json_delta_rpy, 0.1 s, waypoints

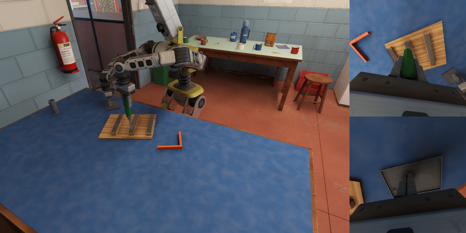R 428 -273 15, 0 0 -100, -36 -93 -1, 2. L 510 120 209, 0 1 -100, 17 -99 -1, 28. Base. Camera 977 959 734, -59 -60 -55, -71 70 -1

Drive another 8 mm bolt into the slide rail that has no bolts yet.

{"right": {"position": {"x": -0.6, "y": 0.4, "z": -0.8}, "rotation": {"roll": 0.2, "pitch": -0.2, "yaw": -0.6}, "grip": 0.00}, "left": {"position": {"x": 2.3, "y": 1.9, "z": 0.2}, "rotation": {"roll": 0.0, "pitch": 0.2, "yaw": 0.0}, "grip": 0.00}, "base": {"forward": 0.0, "left": -0.1, "turn_left": 0.0}}
